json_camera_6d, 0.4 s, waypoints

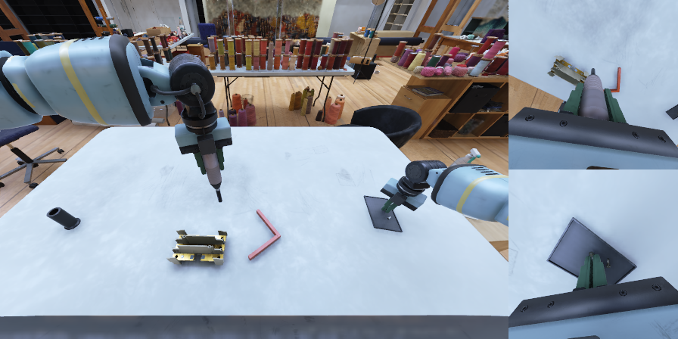R 520 153 664, -1 71 71, 64 55 -54, 3. L -109 -7 440, 0 71 71, 95 -23 23, 36. Base. Head 0 45. Camera 604, 0 -71 -71
{"right": {"position": [0.520, 0.153, 0.664], "rotation": [0.768, -0.448, 0.457, 0.640, 0.549, -0.538], "gripper": 0.003}, "left": {"position": [-0.109, -0.007, 0.440], "rotation": [-0.321, -0.672, 0.668, 0.947, -0.225, 0.228], "gripper": 0.036}, "base": [0.000, 0.000, 0.000], "head": [-0.001, 0.787]}

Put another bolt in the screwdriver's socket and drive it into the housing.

{"right": {"position": [0.468, 0.144, 0.649], "rotation": [0.933, -0.147, 0.327, 0.333, 0.693, -0.640], "gripper": 0.000}, "left": {"position": [-0.109, -0.008, 0.439], "rotation": [-0.321, -0.672, 0.667, 0.947, -0.226, 0.229], "gripper": 0.000}, "base": [0.000, 0.000, 0.000], "head": [-0.002, 0.787]}
